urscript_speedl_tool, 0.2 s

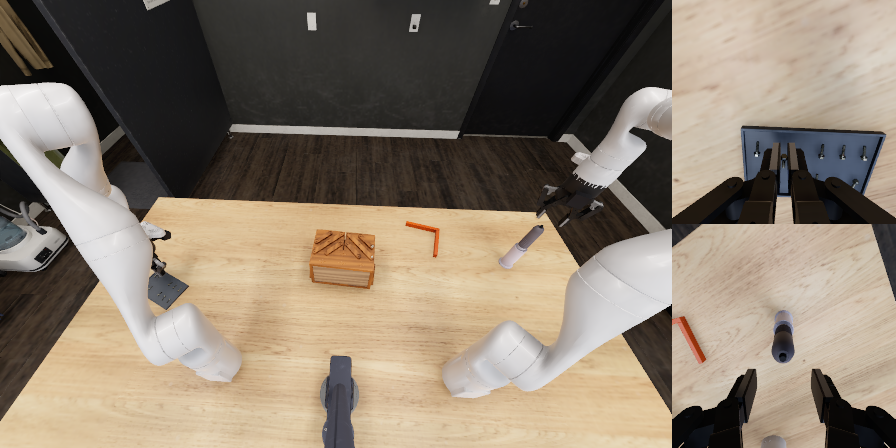R 626 552 488, 0 100 0, 84 0 -55, 50. L -606 775 436, -3 100 -6, 91 0 -41, 6. Camera 1581, 0 77 64, 100 0 0

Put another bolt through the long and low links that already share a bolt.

speedl(in_tool([0.000, -0.001, 0.000, 0.00, 0.00, 0.00]), a=5) # right
rq_move(106) # right
speedl(in_tool([0.075, 0.099, -0.154, -0.16, 0.04, 0.17]), a=5) # left
rq_move(255) # left
